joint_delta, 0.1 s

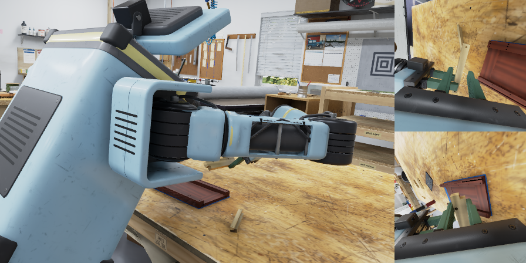R joints 118 34 -93 97 -67 47 52, 530 -6 144, 0 70 -71, -1 -71 -70, 27. L joints 114 41 -85 109 106 -51 61, 484 26 165, 0 -70 -71, 0 71 -70, 32. Torso joints 360. Base. Camera -303 -718 447, 67 71 -19, 73 -68 6

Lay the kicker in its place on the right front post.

R500500500500500500500473 L491487496494491510505500
